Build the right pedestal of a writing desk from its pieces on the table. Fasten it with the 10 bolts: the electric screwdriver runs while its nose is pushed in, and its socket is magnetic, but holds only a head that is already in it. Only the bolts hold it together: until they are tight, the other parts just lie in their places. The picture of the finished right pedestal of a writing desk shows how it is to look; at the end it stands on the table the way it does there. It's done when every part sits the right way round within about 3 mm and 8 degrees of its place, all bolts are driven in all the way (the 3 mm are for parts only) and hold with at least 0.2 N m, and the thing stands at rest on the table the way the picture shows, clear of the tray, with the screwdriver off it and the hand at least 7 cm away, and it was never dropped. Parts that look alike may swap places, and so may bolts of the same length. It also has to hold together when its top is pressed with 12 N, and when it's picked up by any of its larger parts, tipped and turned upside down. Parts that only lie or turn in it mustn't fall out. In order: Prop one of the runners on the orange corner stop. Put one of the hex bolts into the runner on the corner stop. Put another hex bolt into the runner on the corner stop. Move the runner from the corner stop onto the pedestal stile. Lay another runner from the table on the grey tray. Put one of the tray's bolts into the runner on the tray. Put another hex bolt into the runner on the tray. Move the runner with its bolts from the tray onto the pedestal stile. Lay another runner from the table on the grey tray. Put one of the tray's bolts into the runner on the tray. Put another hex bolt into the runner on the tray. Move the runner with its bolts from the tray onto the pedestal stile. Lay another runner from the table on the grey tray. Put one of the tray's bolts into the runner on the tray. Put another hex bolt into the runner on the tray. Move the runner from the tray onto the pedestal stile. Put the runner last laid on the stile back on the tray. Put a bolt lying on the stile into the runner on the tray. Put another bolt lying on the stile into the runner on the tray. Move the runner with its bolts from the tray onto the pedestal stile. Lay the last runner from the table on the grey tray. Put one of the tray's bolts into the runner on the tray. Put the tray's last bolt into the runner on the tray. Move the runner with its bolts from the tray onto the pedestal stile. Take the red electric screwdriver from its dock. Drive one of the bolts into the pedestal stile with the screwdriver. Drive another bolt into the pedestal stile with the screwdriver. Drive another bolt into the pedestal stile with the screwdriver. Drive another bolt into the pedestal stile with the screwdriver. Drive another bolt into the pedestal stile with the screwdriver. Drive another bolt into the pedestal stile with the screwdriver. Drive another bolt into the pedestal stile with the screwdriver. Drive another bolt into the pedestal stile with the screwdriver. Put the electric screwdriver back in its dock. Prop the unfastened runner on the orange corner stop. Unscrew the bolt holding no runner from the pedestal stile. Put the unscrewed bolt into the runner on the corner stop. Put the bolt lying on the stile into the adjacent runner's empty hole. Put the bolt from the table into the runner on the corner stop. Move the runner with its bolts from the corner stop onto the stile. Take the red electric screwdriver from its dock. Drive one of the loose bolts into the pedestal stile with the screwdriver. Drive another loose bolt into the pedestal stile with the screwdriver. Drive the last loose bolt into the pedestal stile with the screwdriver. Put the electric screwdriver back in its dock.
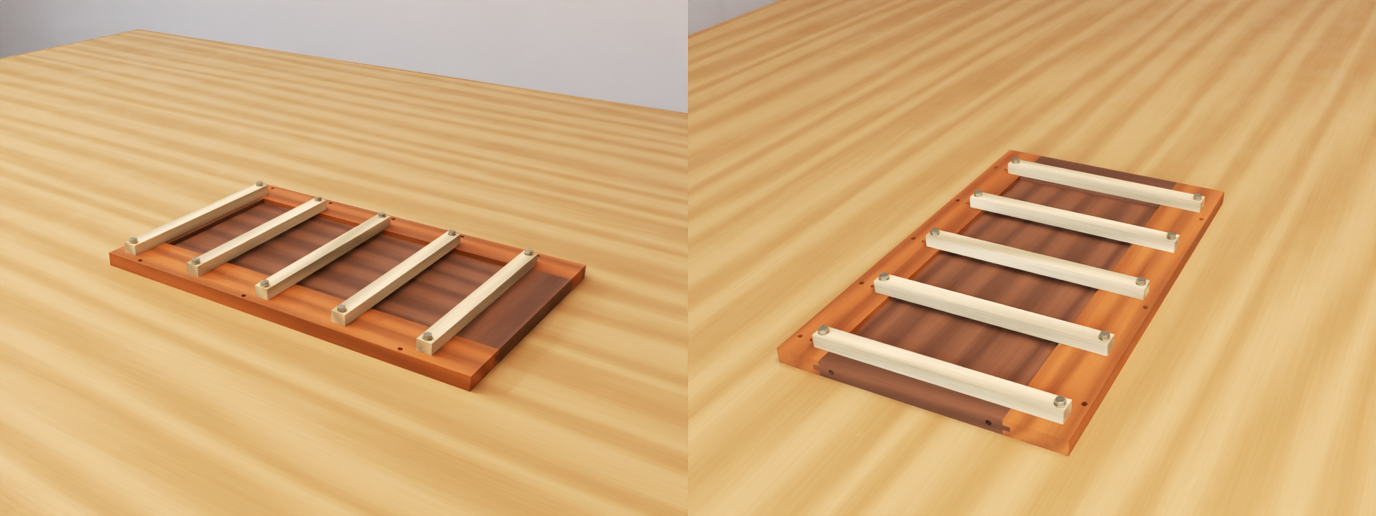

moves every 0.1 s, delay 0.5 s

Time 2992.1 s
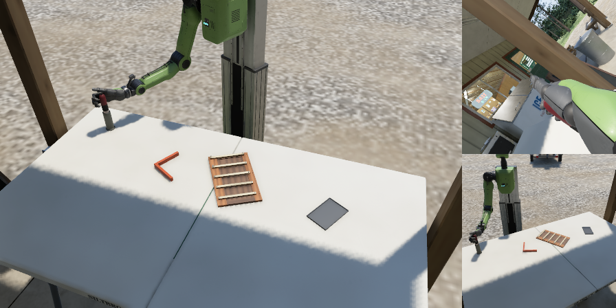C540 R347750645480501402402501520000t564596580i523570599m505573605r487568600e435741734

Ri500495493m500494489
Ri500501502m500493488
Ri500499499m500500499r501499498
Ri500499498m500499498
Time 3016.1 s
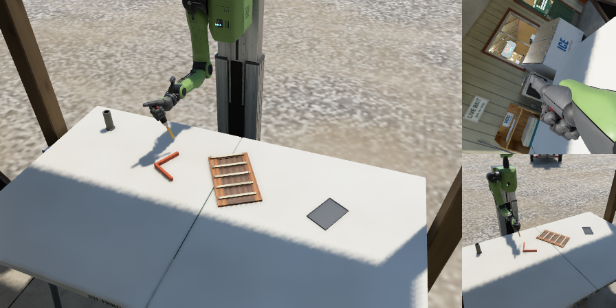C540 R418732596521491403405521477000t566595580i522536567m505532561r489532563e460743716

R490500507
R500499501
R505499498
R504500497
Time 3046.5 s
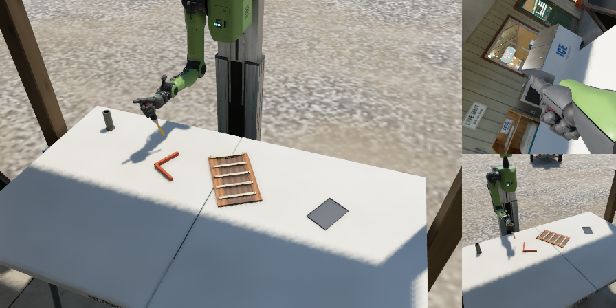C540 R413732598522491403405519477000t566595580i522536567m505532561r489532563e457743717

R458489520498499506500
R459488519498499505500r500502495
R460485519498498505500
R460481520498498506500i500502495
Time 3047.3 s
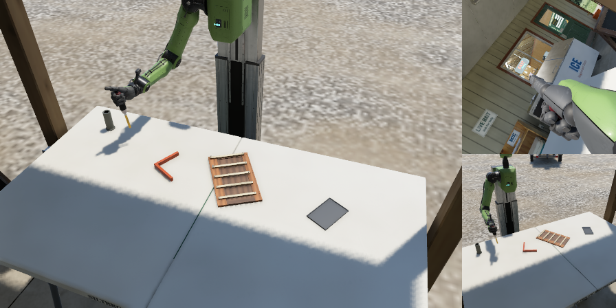C540 R376726616525486404403500474000t566595580i522536566m505532561r489532562e419734734

R479481512500498503500
R486486508500499502500
R493492504i500502495r500502495
R498496501500500501500
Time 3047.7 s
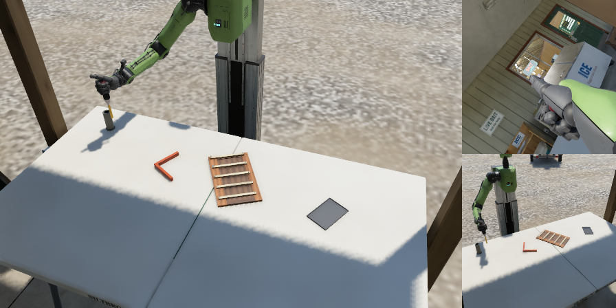C540 R362717624530486406405492471000t566595580i522536566m505532561r489532562e408726739

hold
hold
hold
hold
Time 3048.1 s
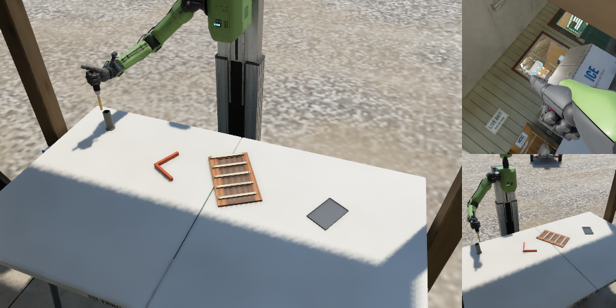C540 R353709629534487407406488468000t566595580i522536566m505532561r489532562e399718743

hold
R502499500 B500500501
R503499499 B500500503
R503499499 B500500504
R503499499 B499500505
R503499499 B499500506
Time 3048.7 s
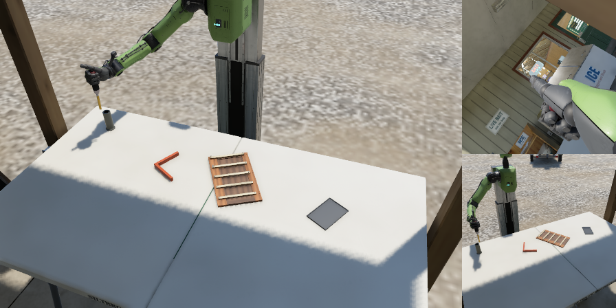C540 R353709629534487407406488468000t566595580i522536566m505532561r489532562e399718743

R503499500 B499500507
R503499499 B499500508
R503500499500500500500 B498500509
R503499499 B498500509
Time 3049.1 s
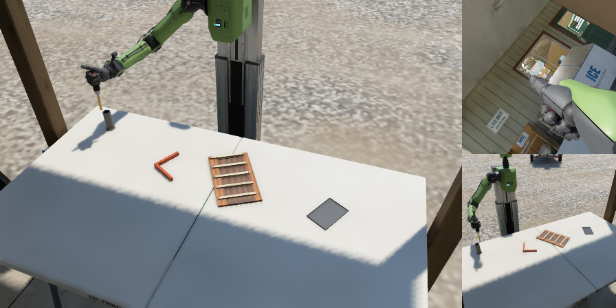C540 R355709627534487407406487467000t566595580i522536566m505532561r489532562e399718742

B498500510
R502499500 B498500511
R503499499 B498500512
R503499499 B498500513
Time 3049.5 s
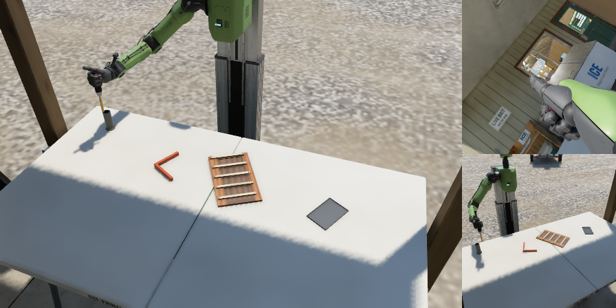C540 R359709623537486408407488465000t566595580i522536566m505532561r489532562e399719739

R503499500 B498500514
R503499500 B498500515
R503499500 B498500516
R503499499 B497500517
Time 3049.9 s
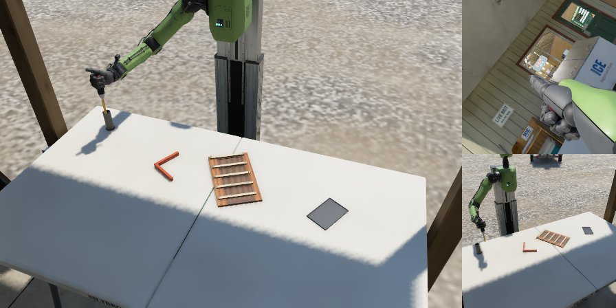C540 R364709619540486409408488462000t566595580i522536566m505532561r489532562e400719736

R503499499499499500500 B497500517
B497500518
R502499500 B497500518
R502499500501500501500r500502495 B497500519
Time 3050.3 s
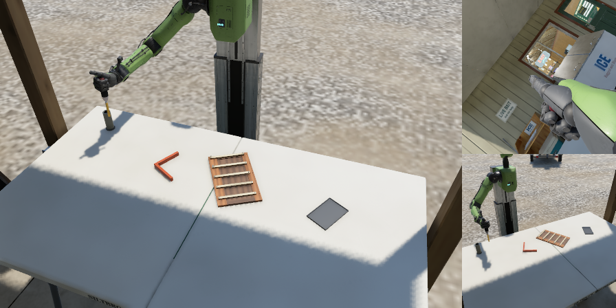C540 R370709613544486411410488458000t566595580i522536566m505532561r489531562e400720732

R502499500 B497500520
R502499500 B496500521
R503499500 B496500521
R502499500500500500500 B496500521
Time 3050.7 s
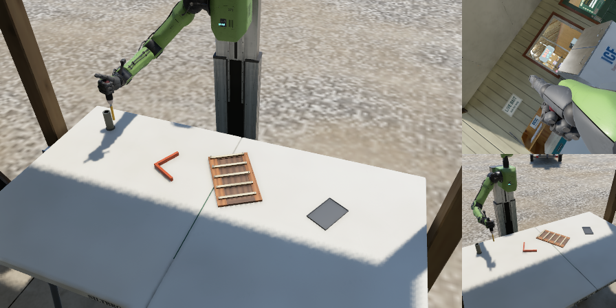C540 R378709607549485414413487453000t566595580i522536566m505532561r489531562e402720728

R502500500 B497500522
B497500523
R502499500 B496500523
B496500523
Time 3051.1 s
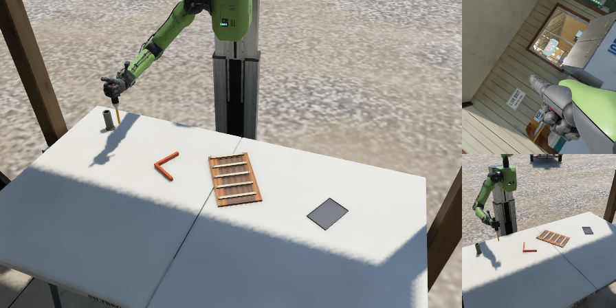C540 R387709600554485417416487448000t566595580i522536566m505532560r489531562e403720723

B496500524
R502499501 B496500524
B496500524
B496500525
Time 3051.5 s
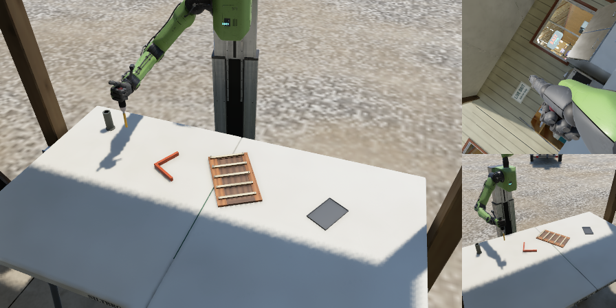C540 R397709594559485421420487442000t566595580i522536566m505532560r489531562e405721717

R501499500 B496500525
B496500525
B496500525
B495500525
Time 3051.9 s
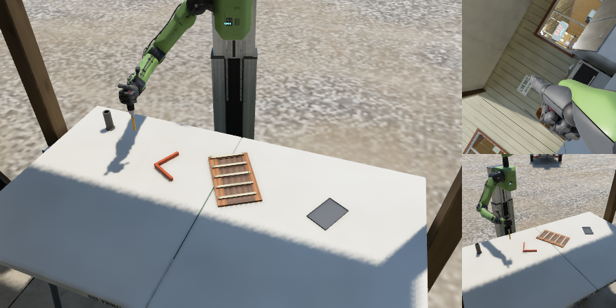C540 R409709588565485426424487436000t566595580i522536566m505532560r489531562e407721711

B495500525
B496500525
R501499501 B496500525
B496500525
